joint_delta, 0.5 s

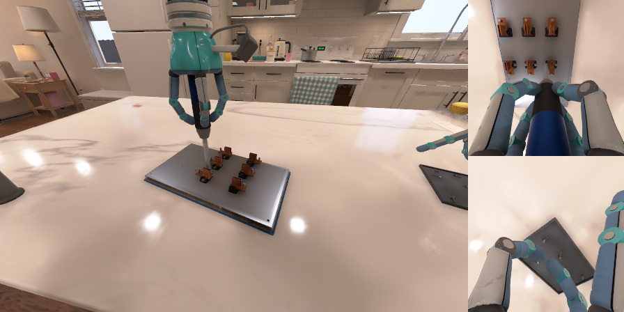R joints 40 59 -28 68 66 -92 -155, 501 -519 49, 0 0 -100, -95 32 0, 6, tips 0 -10 111, 92 0 112, 0 9 111, -96 0 108. L joints 83 38 -71 98 -91 89 -80, 445 90 158, -1 -1 -100, -91 -41 1, 24, tips 0 19 122, 18 0 122, 0 -18 122, -19 0 122. Torso joints 411. Base. Camera 165 7 262, 83 7 -56, 8 -100 0

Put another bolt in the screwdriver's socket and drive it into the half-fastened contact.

R501500500499500500500501t500500500i503500497m500500499r500500500 L496500498501496497501485t500474484i461497465m501539464r540497465 B500500500
